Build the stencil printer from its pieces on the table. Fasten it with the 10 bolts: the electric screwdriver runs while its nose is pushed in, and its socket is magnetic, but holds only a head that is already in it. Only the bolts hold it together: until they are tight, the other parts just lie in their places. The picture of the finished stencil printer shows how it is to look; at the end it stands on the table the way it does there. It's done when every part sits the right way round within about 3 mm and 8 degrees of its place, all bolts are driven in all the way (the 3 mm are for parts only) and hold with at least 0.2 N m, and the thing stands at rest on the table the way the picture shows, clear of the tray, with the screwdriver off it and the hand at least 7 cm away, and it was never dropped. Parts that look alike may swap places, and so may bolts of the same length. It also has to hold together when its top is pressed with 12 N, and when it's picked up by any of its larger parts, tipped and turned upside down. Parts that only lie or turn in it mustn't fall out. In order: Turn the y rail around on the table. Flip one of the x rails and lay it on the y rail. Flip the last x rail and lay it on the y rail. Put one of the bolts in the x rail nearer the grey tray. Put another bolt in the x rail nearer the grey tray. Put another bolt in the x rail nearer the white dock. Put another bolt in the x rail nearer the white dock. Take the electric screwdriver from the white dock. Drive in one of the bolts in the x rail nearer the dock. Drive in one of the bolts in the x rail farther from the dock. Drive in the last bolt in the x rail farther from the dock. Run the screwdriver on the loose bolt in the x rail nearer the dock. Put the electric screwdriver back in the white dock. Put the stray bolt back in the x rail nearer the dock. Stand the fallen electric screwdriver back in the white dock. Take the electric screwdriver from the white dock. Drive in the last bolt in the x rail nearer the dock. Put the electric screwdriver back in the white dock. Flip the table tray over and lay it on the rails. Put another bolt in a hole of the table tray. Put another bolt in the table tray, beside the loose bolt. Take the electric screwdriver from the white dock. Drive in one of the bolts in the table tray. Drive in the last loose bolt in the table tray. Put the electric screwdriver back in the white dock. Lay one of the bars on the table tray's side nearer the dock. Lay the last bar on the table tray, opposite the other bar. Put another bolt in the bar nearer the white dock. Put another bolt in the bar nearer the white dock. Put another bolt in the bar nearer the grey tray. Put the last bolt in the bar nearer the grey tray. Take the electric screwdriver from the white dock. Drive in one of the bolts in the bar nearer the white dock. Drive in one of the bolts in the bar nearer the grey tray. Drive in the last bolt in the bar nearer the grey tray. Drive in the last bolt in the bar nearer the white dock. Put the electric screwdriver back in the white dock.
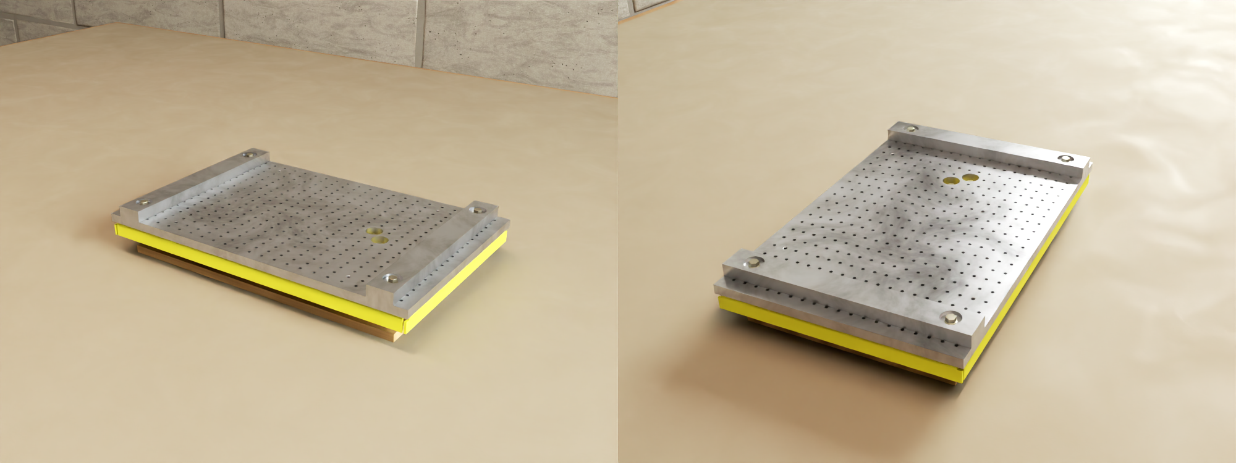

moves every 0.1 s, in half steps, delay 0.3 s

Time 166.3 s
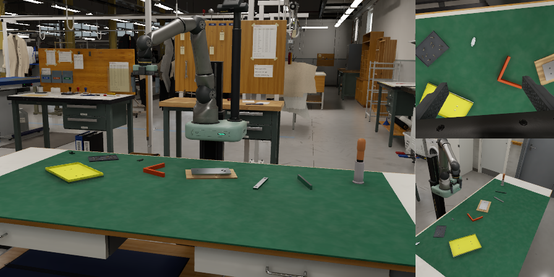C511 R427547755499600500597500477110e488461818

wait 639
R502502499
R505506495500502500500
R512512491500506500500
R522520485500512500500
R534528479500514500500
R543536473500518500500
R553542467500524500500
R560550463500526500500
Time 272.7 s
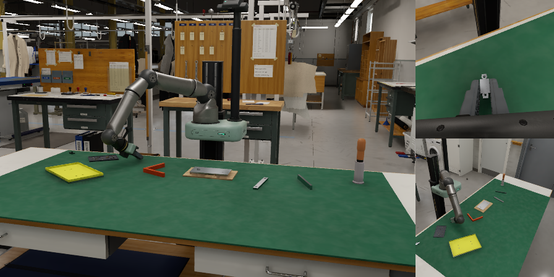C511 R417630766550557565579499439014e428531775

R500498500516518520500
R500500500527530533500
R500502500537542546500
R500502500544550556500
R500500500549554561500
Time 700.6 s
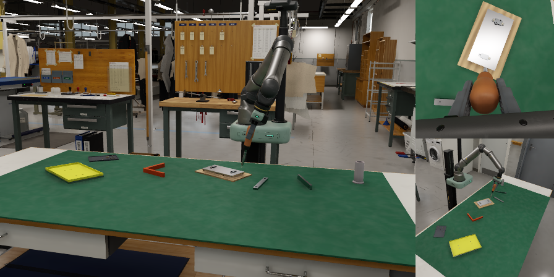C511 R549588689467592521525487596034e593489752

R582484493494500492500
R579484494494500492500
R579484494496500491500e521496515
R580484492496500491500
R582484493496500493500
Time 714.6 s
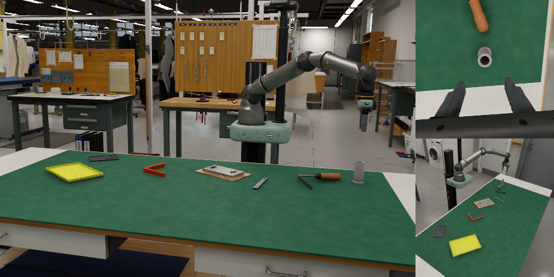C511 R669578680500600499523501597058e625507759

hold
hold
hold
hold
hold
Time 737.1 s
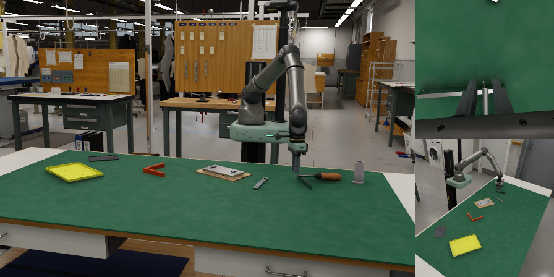C511 R601625684500600499488501599023e600499746

R502516499500494500495
R500518498500494500500
R500516498500496500500
R500512500500498500500e507510496
R500510500
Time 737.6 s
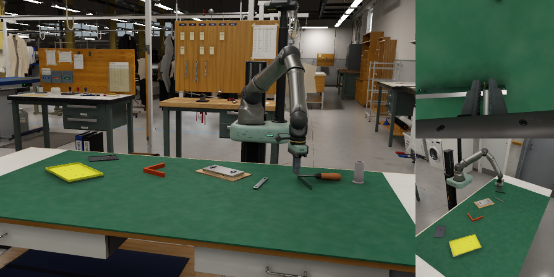C511 R602628683500600499485501599012e600501745

R500508500
R500506500
hold
hold
hold
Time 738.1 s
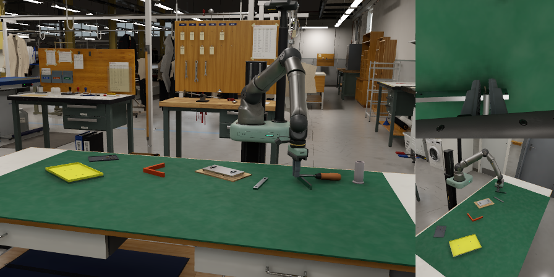C511 R602631683500600499483501599012e601503743

hold
hold
hold
hold
hold
R500500500500500500488
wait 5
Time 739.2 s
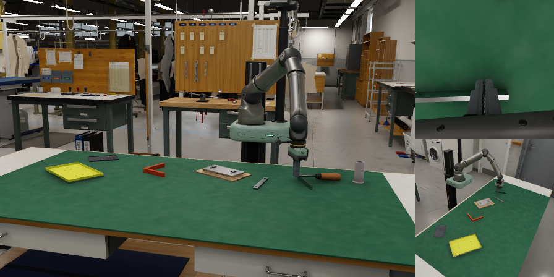C511 R602631683500600499483501599002e601503743

hold
hold
hold
hold
hold
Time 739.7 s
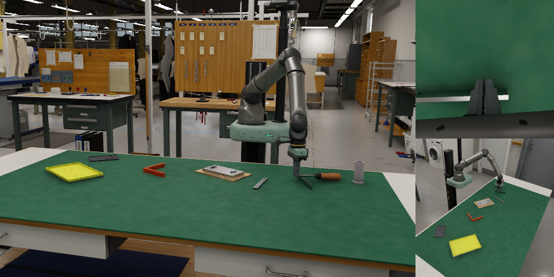C511 R602631683500600499483501599002e601503743

hold
hold
hold
hold
hold
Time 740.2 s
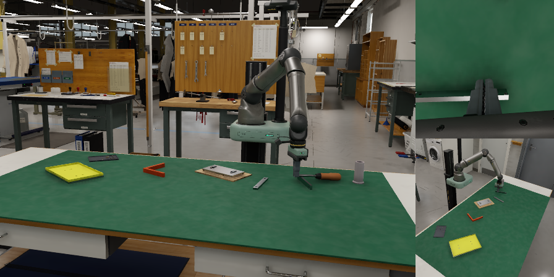C511 R602631683500600499483501599002e601503743

hold
hold
hold
hold
hold
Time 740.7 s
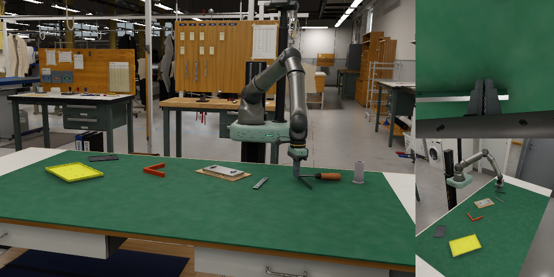C511 R602631683500600499483501599002e601503743

hold
hold
hold
R498500500
hold
R496500499
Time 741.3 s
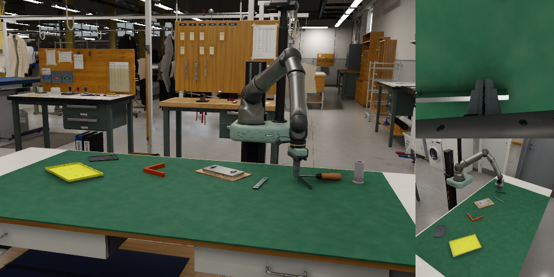C511 R602631683500600499483501599001e601503743

R494500499
R494500499
R494500499
R494500499
R494500499
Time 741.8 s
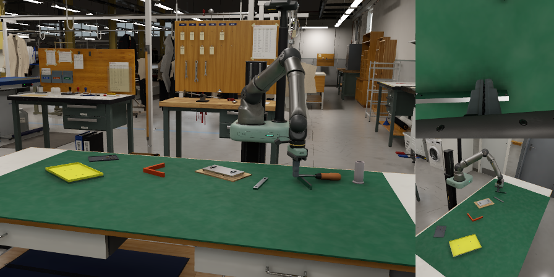C511 R601631683500600499483501599001e601503743

R494500499
hold
R496502501
hold
hold
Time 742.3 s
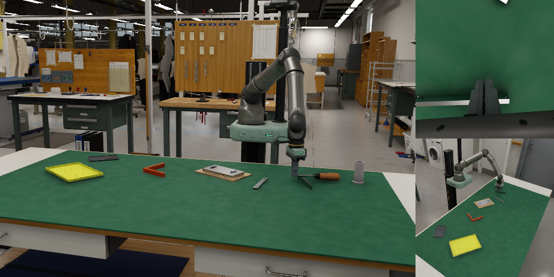C511 R600631683500600499483501599001e600503743

hold
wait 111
R500502500501500496500
R500502500502500492500
R500502500501500486500
R500502500502500482500
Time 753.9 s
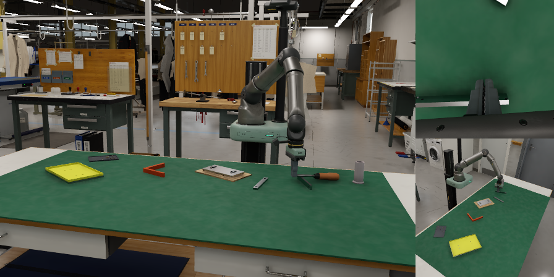C511 R599631683500600499483501599002e600503743

R498502500502500482500
R499502498502500482500
R498502500502500482500
R498502500502500482500
R500502500504500482500
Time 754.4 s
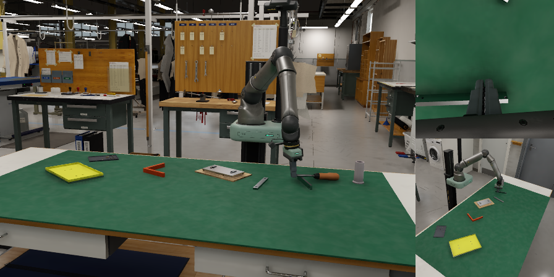C511 R599631683513599501483501599002e589502739

R500502498504500482500
R500502498502500482500
R500502500502500482500
R500502500502500482500
R500502500502500482500e463514491
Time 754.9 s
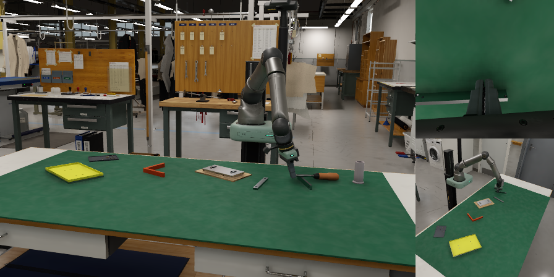C511 R599631683530595504484501599002e577504735

R500502500502500482500
R502502500504500484500
R500500500502500492500
hold
R496500501
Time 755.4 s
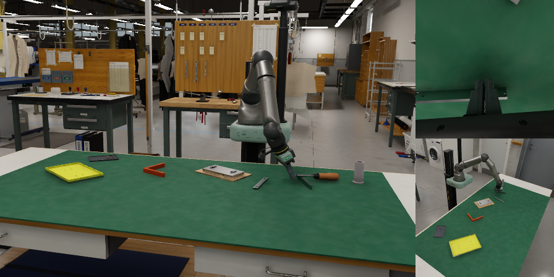C511 R599632683546589506484501599002e566507733

R492500500500500498500
R488500497
R488500497
R488502499
R488500499
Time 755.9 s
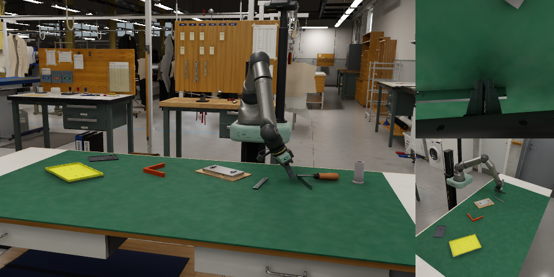C511 R599632683549587507484501599002e563508732

R490500498
R492500498
hold
hold
hold
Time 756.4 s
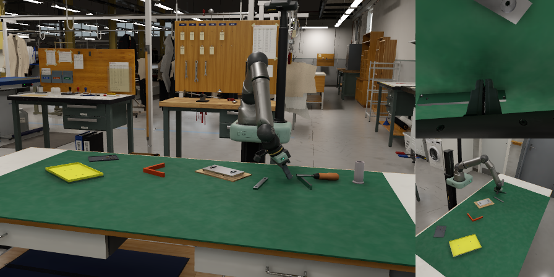C511 R595632682550587507484501599002e561509732

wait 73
R498498500500500502500
R494496499499500506500
R488494499498500510500
R477490501496500516500
R466486506496498524500
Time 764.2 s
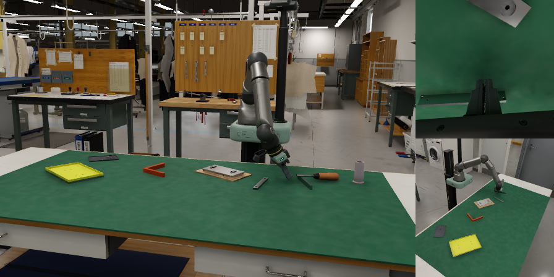C511 R595632682549587507484501599002e561508732

R459488519495496530500
R453492532492494533500
R450494546492490533500e550460530
R448498554495490532500
R451506552495490530500
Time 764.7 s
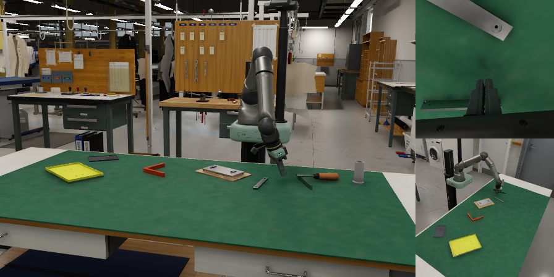C511 R587629684533594504482502598002e568501736

R455512545496492526500
R464518533498494518500
R473522520500496510500
R482524508
R490520500500500502500
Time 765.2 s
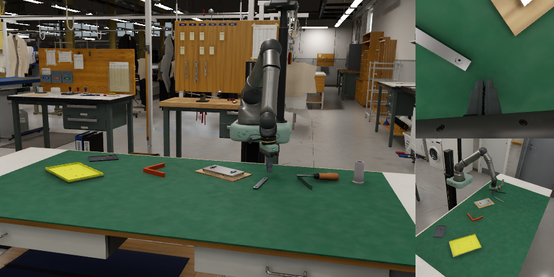C511 R574630697505600500473502596002e578493743

R497512497
R500506500
R500504500
R500504500
hold
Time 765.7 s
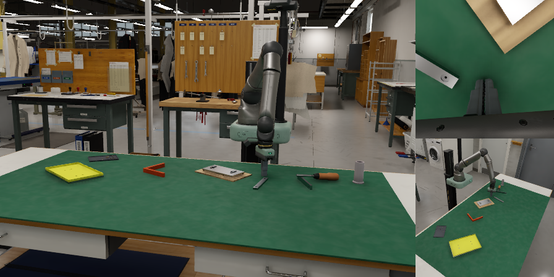C511 R569635699500600499472501596002e579496741

hold
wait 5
R500500500500500500515
R500500500500500500512
hold
hold
